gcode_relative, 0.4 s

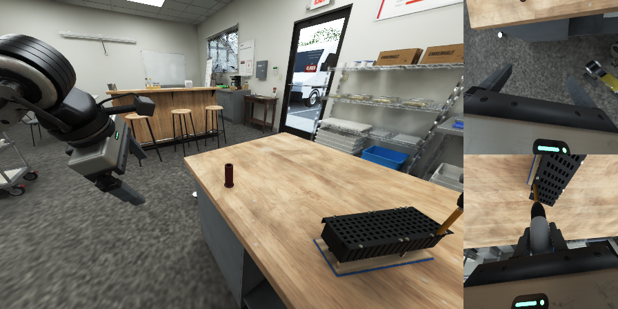R 522 -438 274, 36 -21 -91, 51 86 0, 35. L 346 281 290, 42 0 -91, -78 -51 -36, 108. Base. Camera 128 23 476, 87 22 -45, 24 -97 0

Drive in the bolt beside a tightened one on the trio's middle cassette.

T1 G91 G1 X-0.2 Y0.1 Z-3.3 A-0.2 B0.1 C0.0 S24.5
